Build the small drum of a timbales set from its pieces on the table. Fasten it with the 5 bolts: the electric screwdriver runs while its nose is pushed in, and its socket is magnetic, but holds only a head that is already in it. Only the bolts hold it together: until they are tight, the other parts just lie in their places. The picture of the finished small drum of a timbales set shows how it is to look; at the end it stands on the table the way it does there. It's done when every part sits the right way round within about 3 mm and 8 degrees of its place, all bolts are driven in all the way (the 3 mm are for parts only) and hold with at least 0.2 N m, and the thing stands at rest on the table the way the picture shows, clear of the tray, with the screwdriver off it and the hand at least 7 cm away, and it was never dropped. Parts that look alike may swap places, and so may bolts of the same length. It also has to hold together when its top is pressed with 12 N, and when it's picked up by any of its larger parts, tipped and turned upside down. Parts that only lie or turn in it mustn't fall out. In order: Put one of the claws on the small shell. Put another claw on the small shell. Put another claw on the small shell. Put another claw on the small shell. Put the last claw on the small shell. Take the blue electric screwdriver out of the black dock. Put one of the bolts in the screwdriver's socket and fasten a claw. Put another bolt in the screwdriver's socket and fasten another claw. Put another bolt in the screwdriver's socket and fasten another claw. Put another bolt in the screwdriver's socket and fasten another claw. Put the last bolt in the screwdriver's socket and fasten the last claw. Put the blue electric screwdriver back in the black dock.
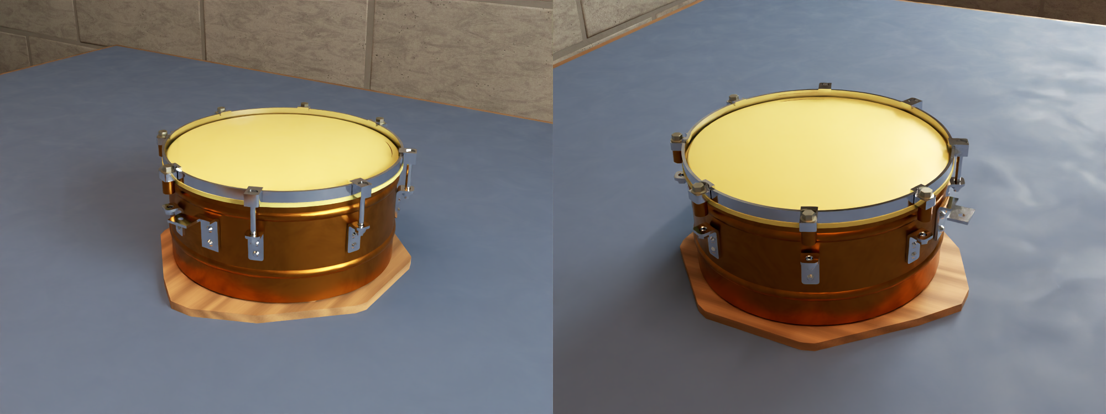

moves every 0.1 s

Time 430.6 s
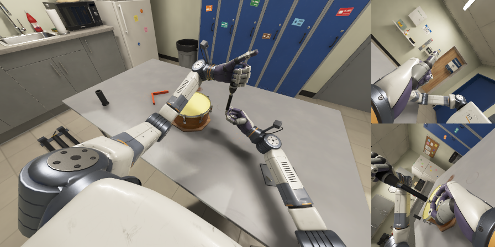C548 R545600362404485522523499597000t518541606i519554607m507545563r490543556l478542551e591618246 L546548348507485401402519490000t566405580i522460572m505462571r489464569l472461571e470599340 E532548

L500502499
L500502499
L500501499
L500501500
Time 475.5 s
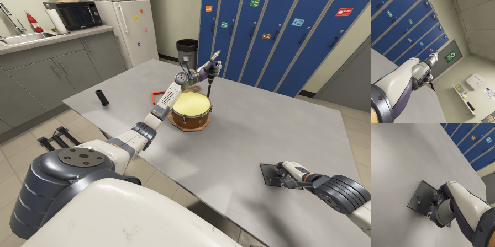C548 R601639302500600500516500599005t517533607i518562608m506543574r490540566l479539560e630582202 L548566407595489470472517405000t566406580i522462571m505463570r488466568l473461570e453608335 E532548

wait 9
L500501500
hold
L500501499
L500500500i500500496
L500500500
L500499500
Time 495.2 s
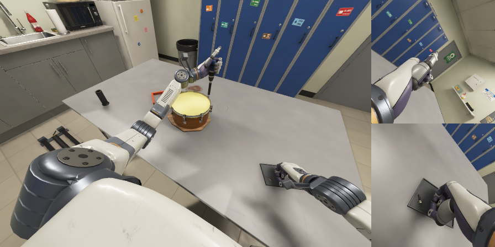C548 R601642302500600500516500599000t518540604i519556605m506543570r491540562l479540556e629583201 L548562406595488470472517405000t566406580i522462571m505463569r489466567l473462570e453607336 E532548

R500502500t500502500i500497500m500500497l500500498
Rm500500497r500500497l500500498
Rt500503500m500500497l500500498
Ri500497499m500500497r499501497l500501498
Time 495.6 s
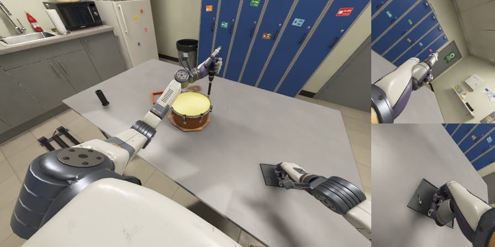C548 R601642302500600500516500599000t518540604i519555606m506543566r491540558l479540553e629583202 L548562406595488470472517405000t566406580i522462571m505463569r489466567l473462570e453607336 E532548

hold
Rt500503499m500501498l500501499
Rr500501499l500501499
Ri501496499m500501499
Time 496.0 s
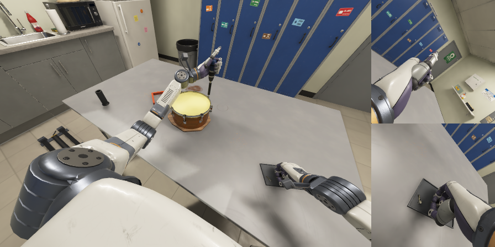C548 R601642302500600500516500599000t518540604i519555606m506544563r490541557l478541551e629583202 L548562406595488470472517405000t566406580i522462571m505463569r489466567l473462570e453607336 E532548

Rm500501499r500502499
hold
Re491519494
hold
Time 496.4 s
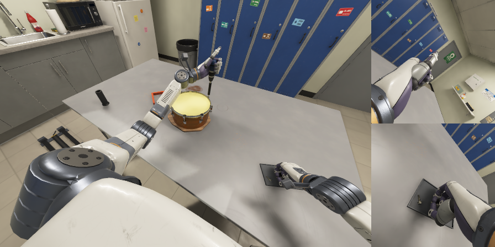C548 R601642302500600500515500599000t518540604i519555606m506545563r490543556l478542551e628586201 L548562406595488470472517405000t566406580i522462571m505463569r489466567l473462570e453607336 E532548

hold
hold
R500502499t501507497i501493496m500500501
R500500499t502512494i502489493
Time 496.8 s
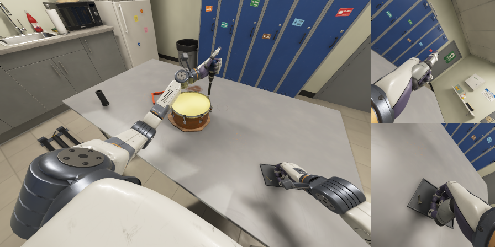C548 R601642302500600500516500599000t518540604i519555606m506545563r490543556l478542551e627588200 L548563406595488470472517405000t566406580i522462571m505463569r489466567l473462570e453607336 E532548

R501498499t502513493i502488492
R501495500t502514493i503487492
R500491500m500500499
R500490500i503486491
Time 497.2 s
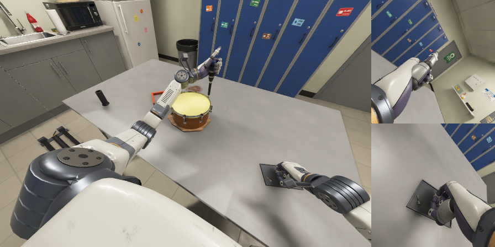C548 R601640302500600500516500599000t518541605i519555607m506545563r490543556l478542551e627587200 L548563406595488470472517405000t566406580i522462571m505463569r489466567l473462570e453607336 E532548

R500492500t502513492
hold
hold
hold
hold
Ri503486490
hold
hold
R500500499
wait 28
Ri503486489
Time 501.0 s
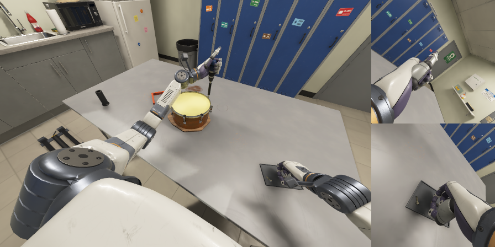C548 R601639302500600500516500599000t518541605i519555607m507545562r490543556l478542551e628587200 L548563406595488470472517405000t566406580i522462571m505463569r489466567l473462570e453607336 E532548

hold
Rt502512493
hold
hold
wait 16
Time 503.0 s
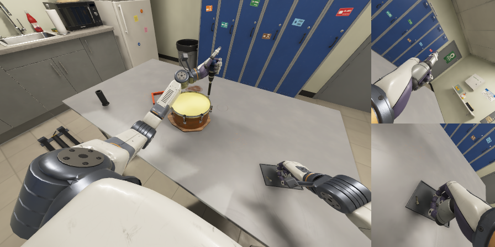C548 R601639302500600500516500599000t518541605i519555607m506545562r490543556l478542551e628587200 L548563406595488470472517405000t566406580i522462571m505463569r489466567l473462570e453607336 E532548

Rt503512493
hold
hold
Rt502512493
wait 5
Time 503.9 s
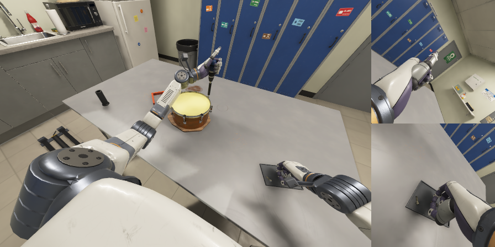C548 R601639302500600500516500599000t518541605i519555607m506545562r490543556l478542551e628587200 L548563406595488470472517405000t566406580i522462571m505463569r489466567l473462570e453607336 E532548

R500498500 L500498499
R500493500 L500491498
R500486501 L501484493500501501500
R500475501 L504481480500504501500
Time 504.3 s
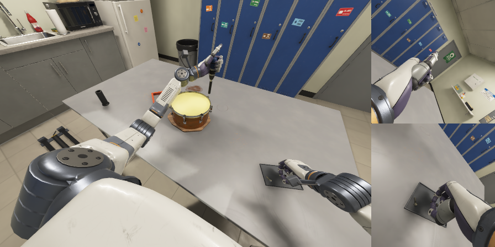C548 R601634302500600500516500599000t518541605i519555607m506545562r490543556l478542551e628586200 L549558404594489469471517406000t566406580i522462571m505463569r489466567l473462570e452606337 E532548

R500465502501500500500 L507483467500507501500
R500460508504499499500 L509486457501509501500
R500461514508498498500 L510488453501510500500
R502467522512496496500i503485489 L510490452500510501500
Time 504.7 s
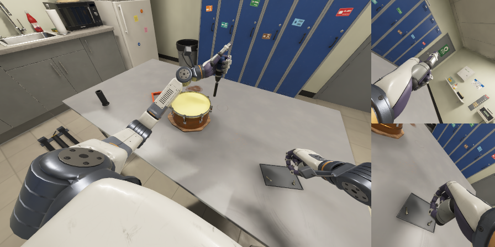C548 R602618307503600509513491599000t519541605i519555607m506545562r490543556l478542551e630582202 L552553385590489457459517410000t566406580i522462571m505464569r489466567l473462570e448606336 E532548

R504474528516495495500 L509490452500509501500
R503481531518494494500 L509490451501509501500
R502485532518493494500 L510491451500509500500
R501489529518493494500 L509492455500508501500
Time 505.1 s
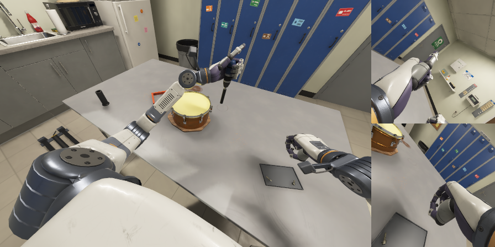C548 R603610321509594533502466594000t518541605i519555607m506545562r490543556l478542551e629584205 L556549364584489446448516416000t566406580i522462571m505464569r489466567l473462570e445607335 E532548

R500491527518493493500e497510504 L507493461501507501500e498499502
R498493525517493493500 L505494471501506500500
R497495523515493493500 L504495482500504500500
R496496522515493493500 L502497490
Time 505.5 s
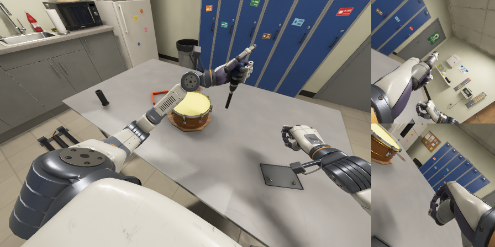C548 R602606332513582555488446583000t519541605i519555607m506545562r490543556l478542551e627588208 L558546353580490441442516420000t566406580i522462571m505464569r489466567l473462570e445607335 E532548

R496496521515493493500 L501498494501501501500
R495497519514493492500 L500499496
R494497518514493492500 L500498498501501500500
R492498518514492492500 L500499499
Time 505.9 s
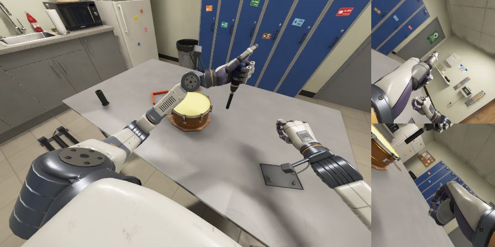C548 R600604342515567573473432568000t519541605i519555607m506545562r490543556l478542551e624595211 L558546351579490439441517421000t566406580i522462571m505464569r489466567l473462570e445606335 E532548

R491499517513492492500
R489499515512491491500
R487499514513491490500
R486500513513491490500
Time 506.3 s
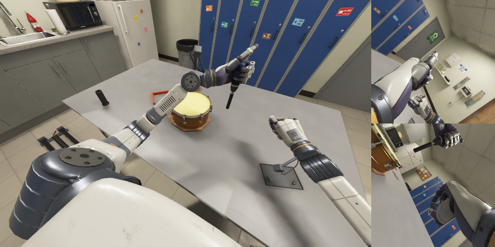C548 R595603349513550586455426550000t519541605i519555607m506545562r490543556l478542551e620601216 L558546351579490439441517421000t566406580i522462571m505464569r489466567l473462570e446606335 E532548

R485501512513490490500
R484500512512489489500
R482499512512489489500
R480498512512488488500
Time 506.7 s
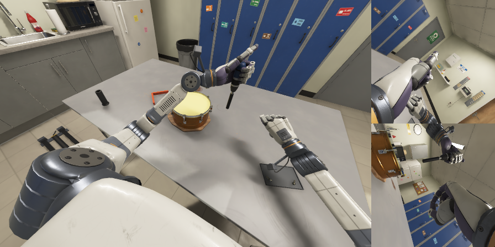C548 R587602354504532595436428527000t519541605i519554607m507545562r490543556l478542551e616605221 L558546351579490439441517421000t566406580i522462571m505464569r489466567l473462570e445606335 E532548

R478498511512487487500
R478499509511487486500t501512494
R477500507511487486500
R476499506510486486500
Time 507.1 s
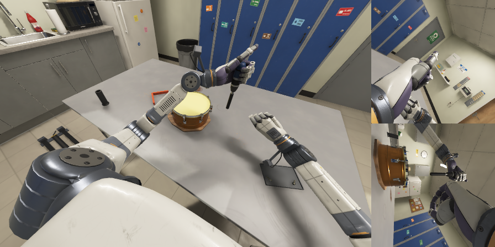C548 R577601358490515598420441501000t519540606i519554607m506545562r490543556l478542551e615604230 L558546351579490439441517421000t566406580i522462571m505464569r489466567l473462570e446606335 E532548

R475499506509486485500i503486488
R476499505508486485500
R476499504507485485500
R478499504506486486500
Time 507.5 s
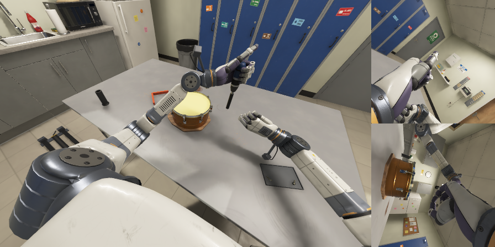C548 R566601360472508596411461477000t519541606i519554607m506545562r490543556l478542551e615599240 L558546351579490439441517421000t566406580i522462571m505464569r489466567l473462570e446606335 E532548

R479499503505486486500
R480499501504486486500
R480498499504486486500
R482498499503486486500
